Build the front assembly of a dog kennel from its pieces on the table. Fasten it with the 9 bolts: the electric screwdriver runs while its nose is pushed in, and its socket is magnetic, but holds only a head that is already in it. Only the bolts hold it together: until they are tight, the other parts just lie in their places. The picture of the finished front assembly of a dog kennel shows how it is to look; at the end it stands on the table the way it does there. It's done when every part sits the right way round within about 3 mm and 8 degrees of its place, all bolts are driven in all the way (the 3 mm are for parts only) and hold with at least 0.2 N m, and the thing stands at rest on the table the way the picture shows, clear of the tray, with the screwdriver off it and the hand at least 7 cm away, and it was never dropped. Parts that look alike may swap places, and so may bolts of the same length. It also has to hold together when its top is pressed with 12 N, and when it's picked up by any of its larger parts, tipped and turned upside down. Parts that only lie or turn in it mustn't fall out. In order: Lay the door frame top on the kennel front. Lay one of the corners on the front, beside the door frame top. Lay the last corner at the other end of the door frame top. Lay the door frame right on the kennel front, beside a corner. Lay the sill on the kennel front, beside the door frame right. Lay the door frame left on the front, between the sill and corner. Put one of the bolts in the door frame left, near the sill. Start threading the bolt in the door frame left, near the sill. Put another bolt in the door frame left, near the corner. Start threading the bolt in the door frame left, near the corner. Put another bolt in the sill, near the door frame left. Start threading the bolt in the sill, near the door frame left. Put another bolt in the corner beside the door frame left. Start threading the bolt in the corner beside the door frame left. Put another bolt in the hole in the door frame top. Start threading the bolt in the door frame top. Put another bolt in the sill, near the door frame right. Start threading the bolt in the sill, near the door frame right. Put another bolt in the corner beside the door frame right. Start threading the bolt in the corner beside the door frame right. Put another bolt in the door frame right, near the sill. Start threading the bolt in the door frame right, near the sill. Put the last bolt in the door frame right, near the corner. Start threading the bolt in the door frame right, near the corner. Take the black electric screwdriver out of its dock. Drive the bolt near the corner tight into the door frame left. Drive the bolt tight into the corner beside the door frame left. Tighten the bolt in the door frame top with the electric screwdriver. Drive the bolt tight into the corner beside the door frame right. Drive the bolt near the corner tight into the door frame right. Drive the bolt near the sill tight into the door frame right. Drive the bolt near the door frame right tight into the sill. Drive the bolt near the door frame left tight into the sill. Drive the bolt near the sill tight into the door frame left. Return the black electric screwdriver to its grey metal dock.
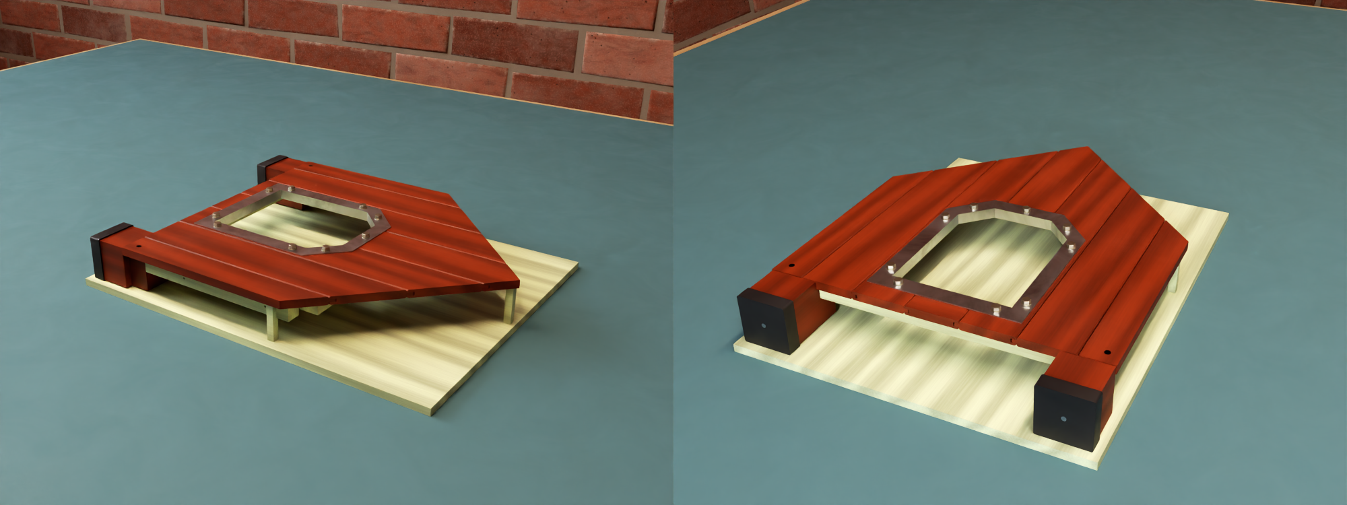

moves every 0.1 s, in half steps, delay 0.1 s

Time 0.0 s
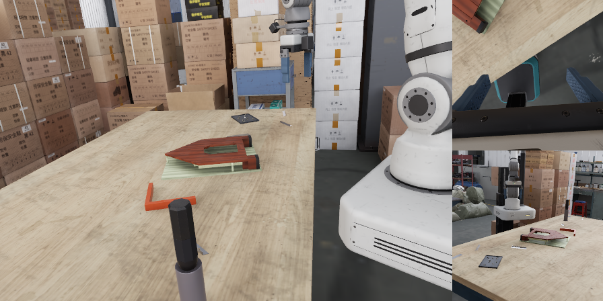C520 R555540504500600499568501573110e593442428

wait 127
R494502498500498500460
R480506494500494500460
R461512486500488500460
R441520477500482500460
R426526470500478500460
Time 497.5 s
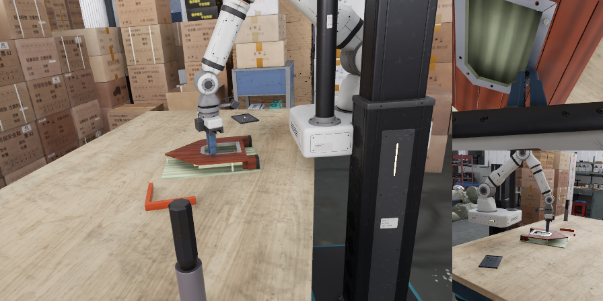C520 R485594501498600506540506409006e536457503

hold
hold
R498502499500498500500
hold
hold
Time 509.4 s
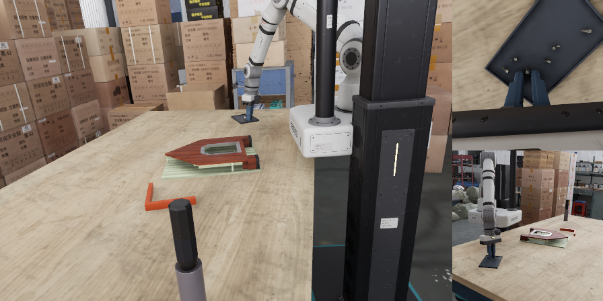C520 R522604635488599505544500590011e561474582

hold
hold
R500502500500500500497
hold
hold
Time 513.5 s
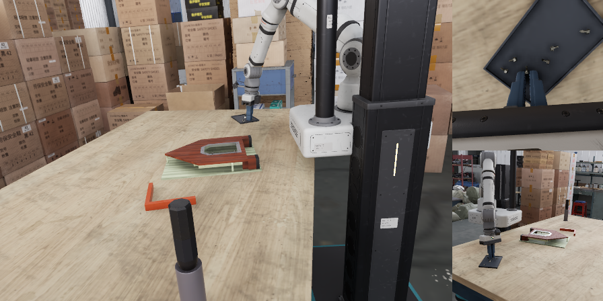C520 R522604635488599506544500590006e561474582

R498488499
R498474499
R501458498
R499444494
R498436489496502499500
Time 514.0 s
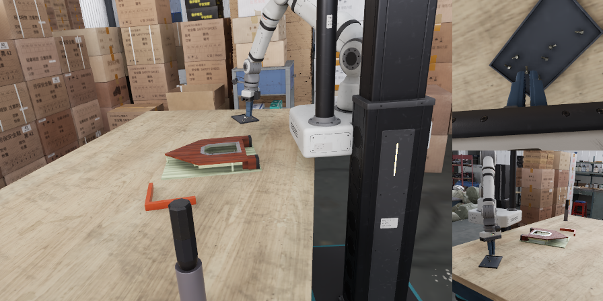C520 R522598635488599506544500590006e562471580

R493442471491504499500
R486454452485508497500
R482470430478514497500
R481484414473518496500
R480494402470518494500
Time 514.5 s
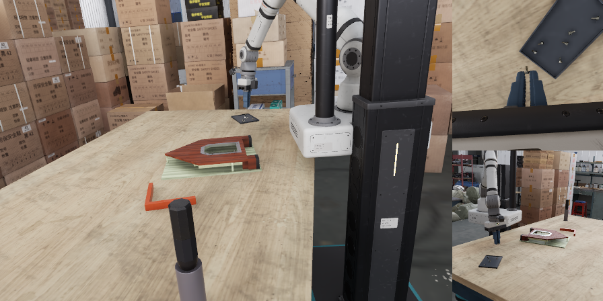C520 R518585620490599491553513584006e563461572

R480496394468518490500
R479496392466520489500
R481496388467520488500
R485496386467520488500
R486496385468520486500
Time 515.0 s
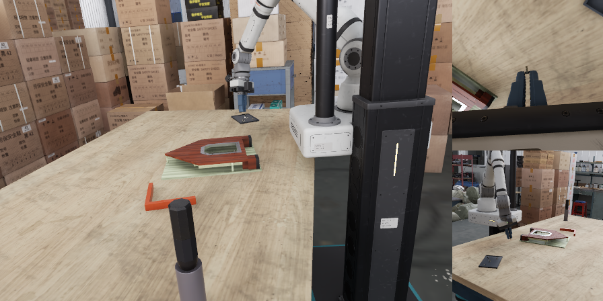C520 R513584592496594465568528567006e557460566

R491496385468520483500
R492496386466520482500
R494498387467520480500
R497498387467518478500
R498498385468518476500
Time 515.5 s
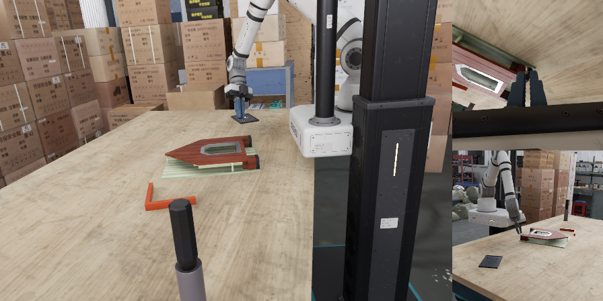C520 R511583565501582443582532547006e552460562

R500498386466518475500
R501498387467518473500
R501496387467518470500
R501498392468518469500
R503504399469516467500
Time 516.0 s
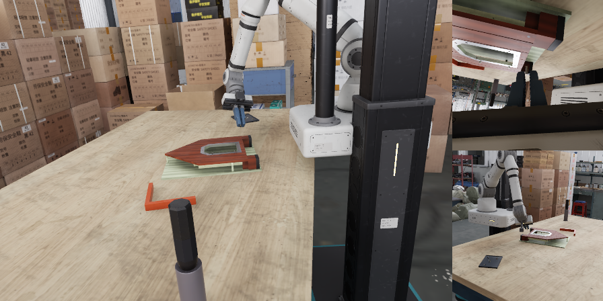C520 R511582535508560421595520525006e543464556

R504512411471514471500
R504518426478512475500
R503522446485508483500
R502520468491504489500
R501514484494502494500
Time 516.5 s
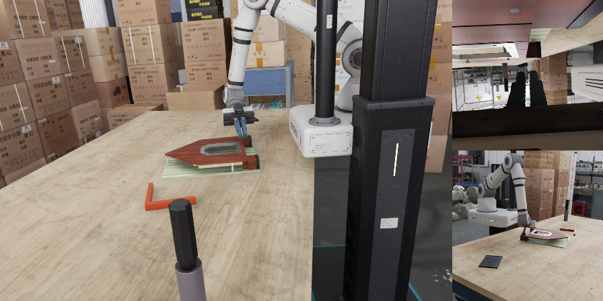C520 R512587514511541409599501513006e532475552

R502508494
hold
hold
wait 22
R498500496
R493500488
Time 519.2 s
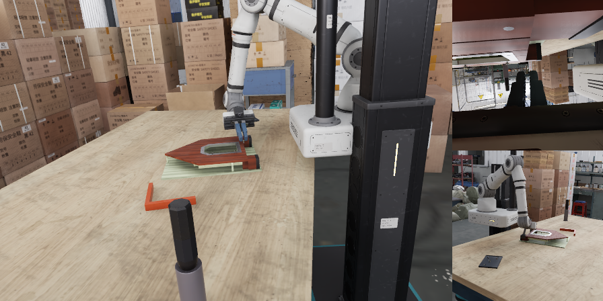C520 R512588514511540409599500512006e531476552

R487502479
R483504472
R482506469
R487508472
R493508478
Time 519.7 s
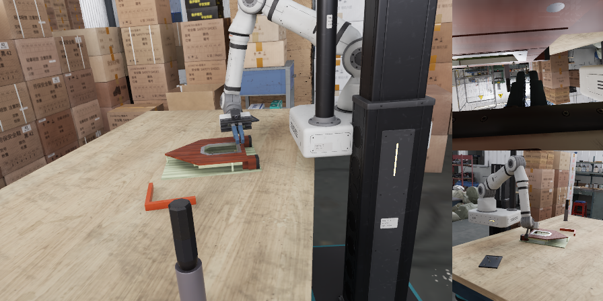C520 R508589508511540409599500512006e529477548

R497506486
R500504493
hold
hold
hold
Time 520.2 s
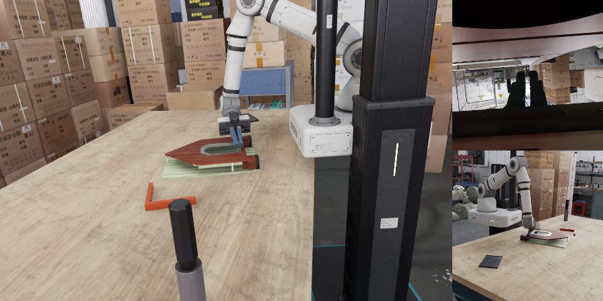C520 R507590505511540409599500512006e527478546

R500500500
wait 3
R502502501
R501504503
R501504503
R500504500
R501504498
R503504499
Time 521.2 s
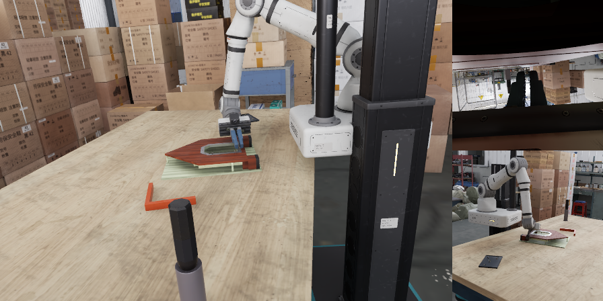C520 R508591505511540409599500512006e527479547

hold
hold
hold
hold
hold
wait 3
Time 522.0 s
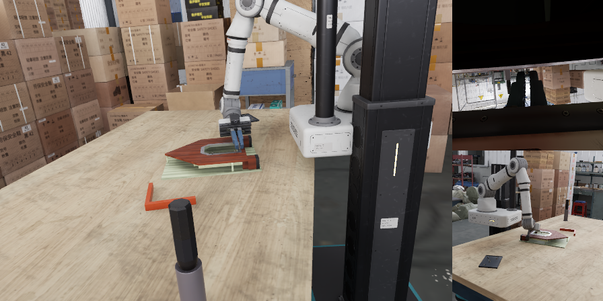C520 R508592505511540409599500512006e527479547

R500502500
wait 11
R498502499
hold
hold
hold
hold
R500500500
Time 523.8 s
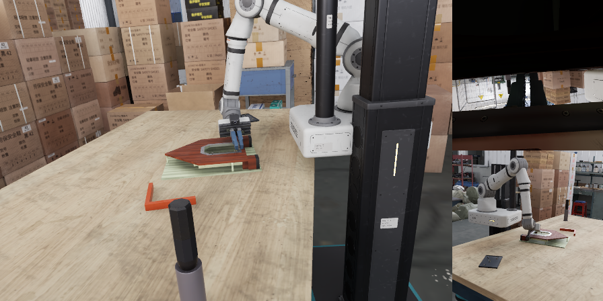C520 R508592505511540409599500512006e526480547

hold
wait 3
R500500500500500500505
hold
hold
hold
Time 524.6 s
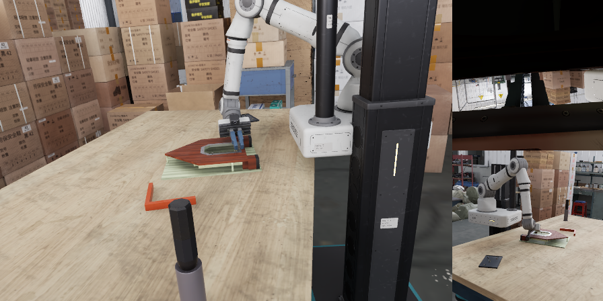C520 R508592505511540409599500512011e526480547

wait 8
R500496500501500503500
R503490499501498503503
R508486498505490511500
R518484495509478518500
R526486494514466529500
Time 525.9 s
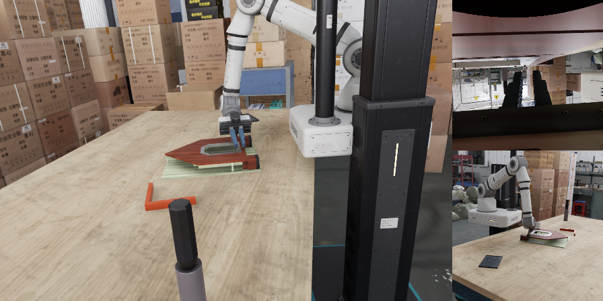C520 R509589505515544411598507520014e528476545

R532492495517454538500
R533496498516446544500
R531496501515442546500
R527498504514442543500
R522500507512440542500
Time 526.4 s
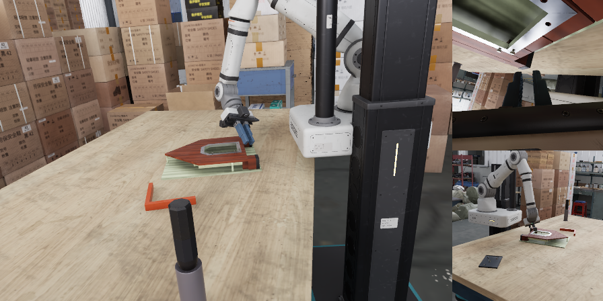C520 R517588504530563428573533560014e532466536

R518500510511438541500
R513500513509438540500
R508500513508436539500
R504502512506436538500
R497502512507436536500
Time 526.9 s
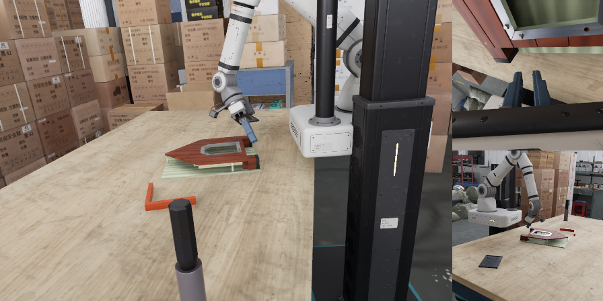C520 R520589507537581454514544589014e537457526

R495502511505434535500
R489502509505434532500
R487502508505434532500
R484502506503432531500
R481502504504432529500
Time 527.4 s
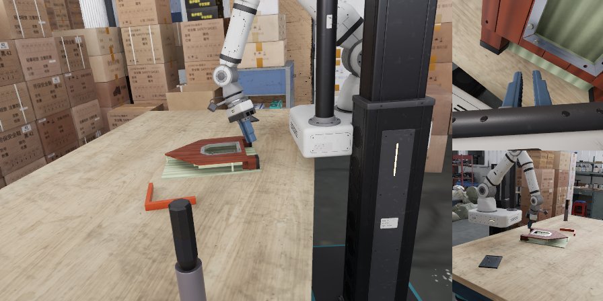C520 R518589510529593479448534578014e542452518

R477504499505432528500
R475504495504432527500
R472502491504432527500
R471502490504432527500
R473504487504438522500
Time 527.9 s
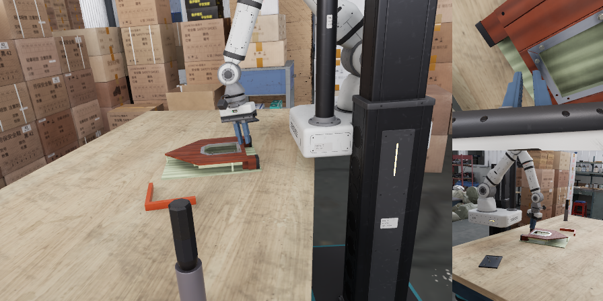C520 R511590509512599496406513530014e545449512

R477506487505450518500
R485508490503466514500
R493510496500482507500
R498508499
hold
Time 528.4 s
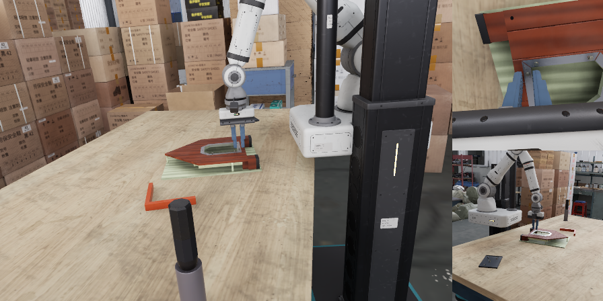C520 R507592506501600500400501497014e545449508

hold
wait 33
R500502500
R501504498
R501506498
R500506500
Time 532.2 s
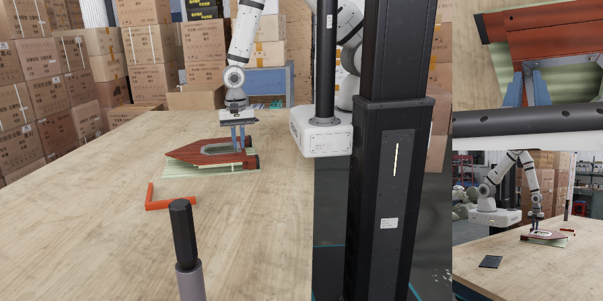C520 R507593506501600500400501497014e544449508

R500504500
R500502500
hold
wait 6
R500500500500500500486
hold
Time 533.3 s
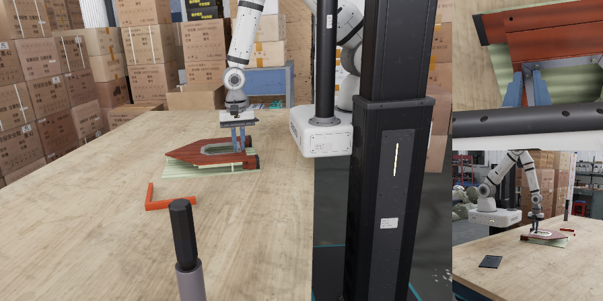C520 R507594506501600500400501497014e544450508

hold
hold
hold
hold
hold
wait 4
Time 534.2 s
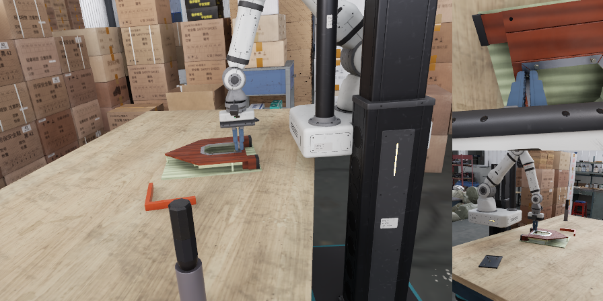C520 R507594506501600500400501497006e543450508

hold
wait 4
R500500500501500498500
R500502500502500494500
R500502500501512491500
R500502500499552494500
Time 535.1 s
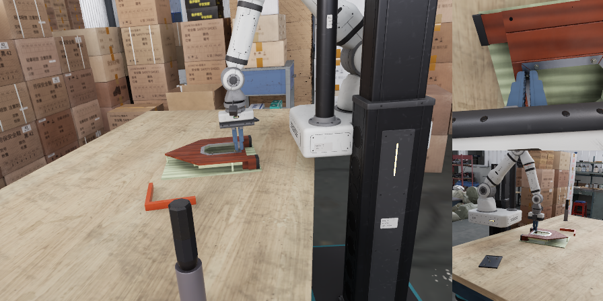C520 R507594506504600501400504498006e543450507

R500504500498588499500
R500504500500604500500
R500504500501606498500
R500504500500608500500
R500504500500608500500
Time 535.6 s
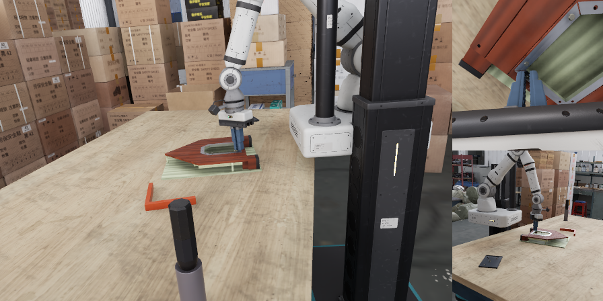C520 R507594506505600497430505572006e542451509

R500504500500608500500
R500504500500608500500
R501504498500608500500
R501504498500606500500
R500504500500606500500
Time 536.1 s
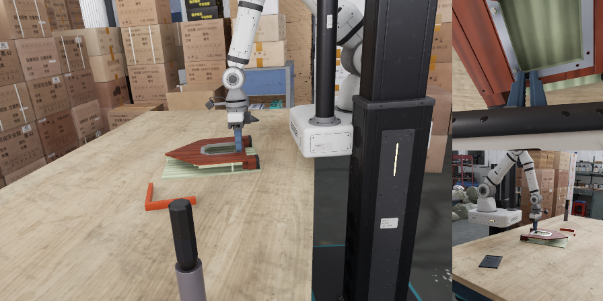C520 R507594506500600495530504595006e544450509

R500504500500608500500
R498504499500608500500
R498504499499608502500
R500504500499608502500
R500504500499606502500
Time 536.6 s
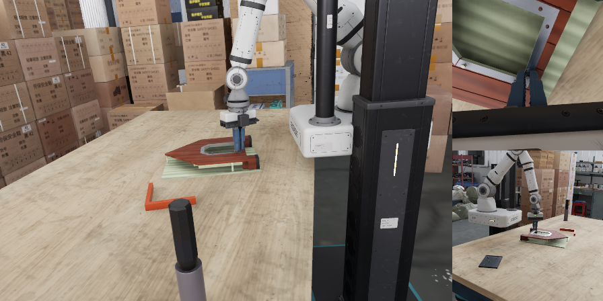C520 R507594506496600498596505528006e544449508

R500504500500606500500
R500504500500608500500
R500504500500608500500
R498504499500608500500
R497504501500608500500
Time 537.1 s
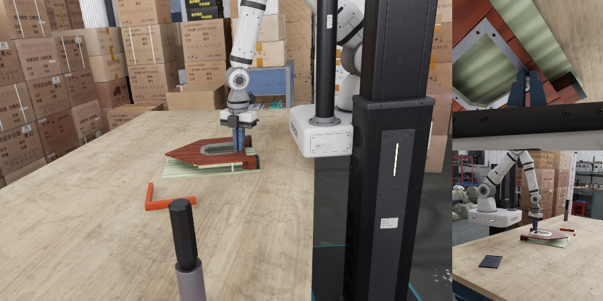C520 R507594506496600502583505444006e544449507

R499504502499594502500
R499504502501556503500
hold
hold
hold
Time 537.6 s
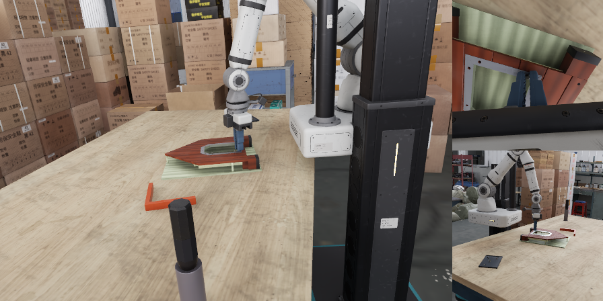C520 R507594506497600504543505410006e544450506

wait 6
R499502502
R499500502500500500514
R499500502500500500508
hold
hold
hold
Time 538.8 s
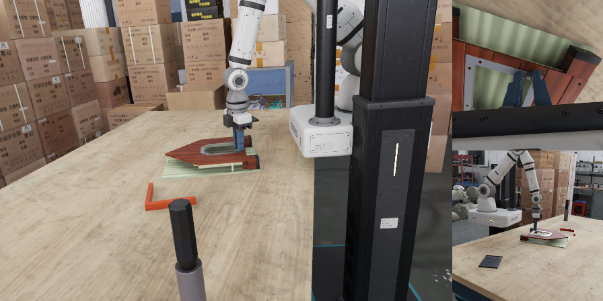C520 R507594506497600504542505410014e544450506

hold
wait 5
R500496500497516498500
R500492500491536496500
R500492500491534499500
R500496500496516499500
